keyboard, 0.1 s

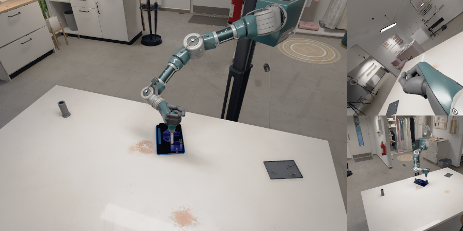R 57 634 707, 97 10 -21, -21 -3 -98, 0, tips 34 66 101, 20 40 66, 6 35 69, -8 29 67, -21 28 66. Base. Camera 886, 0 66 75, 100 0 0

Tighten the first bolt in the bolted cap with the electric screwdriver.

> f1 s1
